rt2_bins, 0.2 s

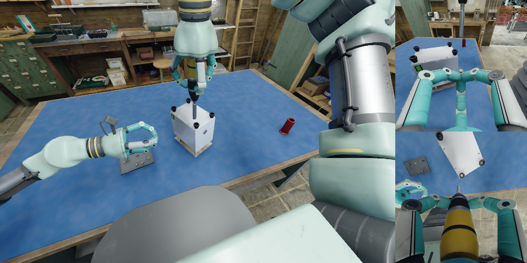R 426 -133 377, 4 -3 -100, -59 -81 0, 31, tips 0 -29 135, 20 10 133, -17 8 131. L 425 4 224, 8 -98 -19, -85 -17 50, 0, tips 0 8 133, 7 -5 133, -6 -4 133. Base. Head -19 47. Camera 102 -26 568, 65 -22 -73, -32 -95 0

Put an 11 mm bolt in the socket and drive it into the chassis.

0 127 164 133 125 128 165 226 128 128 128 128 128 128 128 128 128 128 128 128 128 128 128 255 128 128 128 128 128 128 128 128 128 128 128 128 128 128
